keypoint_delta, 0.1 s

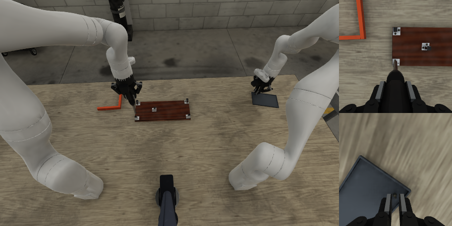R 529 768 664, 0 100 0, -44 0 90, 10. L -182 605 495, 0 100 5, 100 0 5, 28. Camera 813, 0 84 55, 100 0 0

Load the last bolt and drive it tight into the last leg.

R500498500501500500499500500 L500499500472500499528500501
